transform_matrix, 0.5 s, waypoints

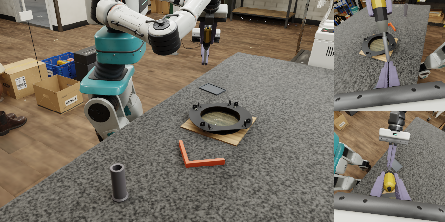R 418 -71 1054, -1 49 -87, 100 0 -1, 29. L 417 12 927, -1 -74 -68, -100 0 1, 2. Base. Camera 377 -1290 1400, -9 87 -49, 99 10 0
right matrix: 0.003 1.000 -0.007 0.418 0.870 0.001 0.493 -0.071 0.493 -0.007 -0.870 1.054; gripper: 0.029
left matrix: 0.012 -1.000 -0.007 0.417 -0.678 -0.003 -0.735 0.012 0.735 0.013 -0.678 0.927; gripper: 0.002
base: 0.000 0.000 0.000

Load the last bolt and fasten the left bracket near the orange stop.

right matrix: 0.005 1.000 0.000 0.418 0.869 -0.004 0.494 -0.070 0.494 -0.003 -0.869 1.052; gripper: 0.019
left matrix: 0.010 -1.000 -0.004 0.418 -0.668 -0.004 -0.744 0.014 0.744 0.010 -0.668 0.926; gripper: 0.000
